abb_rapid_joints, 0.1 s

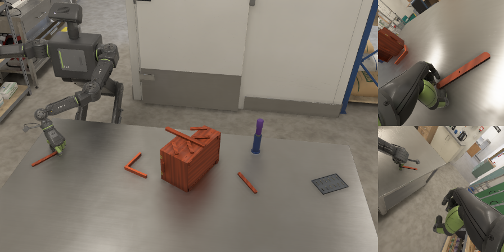R joints 83 70 -38 112 89 -100 24, 412 -330 1078, 0 0 -100, 97 26 0, 19, tips 17 23 106, 17 70 108, 6 44 74, -10 40 66, -22 39 60. L joints 75 0 -84 49 39 -94 104, 625 67 756, 0 0 -100, -58 -82 0, 19, tips 17 -23 107, 17 -70 108, 7 -44 74, -10 -40 66, -22 -39 59. Torso joints 311. Base. Camera 2041 948 2090, -79 -10 -60, -13 99 1
T_ROB_R: MoveAbsJ [83.0,70.5,-37.6,112.5,89.1,-99.9,24.2], vmax, fine, tool0;
T_ROB_R: g_MoveTo 18.5;
T_ROB_R: Set_thumb [16.8,23.5,106.2];
T_ROB_R: Set_index [16.9,70.3,107.6];
T_ROB_R: Set_middle [6.3,43.7,74.0];
T_ROB_R: Set_ring [-10.0,40.0,65.7];
T_ROB_R: Set_little [-21.6,38.7,59.5];
T_ROB_L: MoveAbsJ [74.6,-0.1,-84.1,49.0,38.6,-93.5,104.4], vmax, fine, tool0;
T_ROB_L: g_MoveTo 18.7;
T_ROB_L: Set_thumb [17.0,-23.4,106.5];
T_ROB_L: Set_index [16.8,-70.2,107.9];
T_ROB_L: Set_middle [6.6,-44.0,73.7];
T_ROB_L: Set_ring [-9.8,-40.5,65.6];
T_ROB_L: Set_little [-21.6,-39.3,59.3];
Set_torso [311.5];
Set_base [0.0,0.0,0.0];

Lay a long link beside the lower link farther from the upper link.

T_ROB_R: g_MoveTo 18.8;
T_ROB_R: Set_thumb [17.0,23.3,106.2];
T_ROB_R: Set_middle [6.3,43.7,74.1];
T_ROB_R: Set_ring [-10.0,39.8,65.3];
T_ROB_R: Set_little [-21.6,38.8,59.6];
T_ROB_L: MoveAbsJ [74.4,0.2,-84.2,49.7,38.6,-93.5,104.4], vmax, fine, tool0;
T_ROB_L: g_MoveTo 19.0;
T_ROB_L: Set_thumb [16.2,-23.2,106.5];
T_ROB_L: Set_index [16.8,-69.8,108.3];
T_ROB_L: Set_middle [6.6,-44.0,73.8];
T_ROB_L: Set_ring [-9.8,-40.6,64.9];
T_ROB_L: Set_little [-21.5,-39.3,59.4];
Set_base [0.0,-0.1,0.0];
